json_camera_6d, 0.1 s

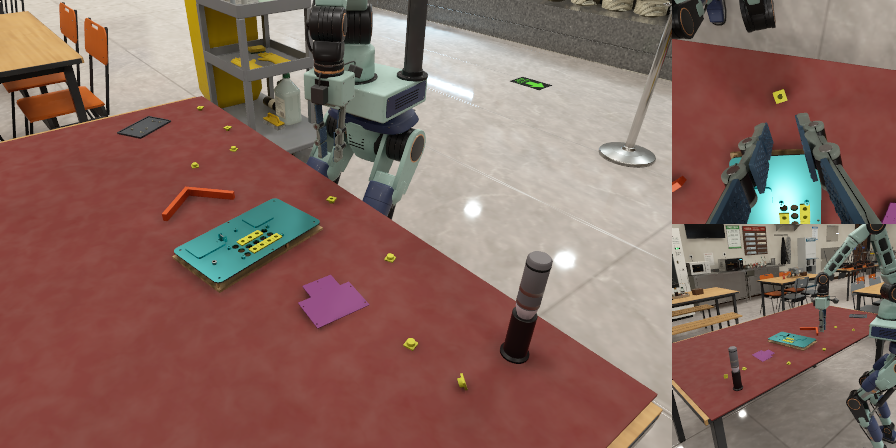R -13 -172 1187, 1 82 57, 86 28 -42, 29. Base. Camera 671, -1 -83 -56
{"arm": {"position": [-0.013, -0.172, 1.187], "rotation": [0.505, -0.493, 0.709, 0.863, 0.281, -0.420], "gripper": 0.029}, "base": [0.000, 0.000, 0.000]}

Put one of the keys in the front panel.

{"arm": {"position": [-0.012, -0.138, 1.220], "rotation": [0.475, -0.496, 0.727, 0.880, 0.260, -0.397], "gripper": 0.029}, "base": [0.000, 0.000, 0.000]}
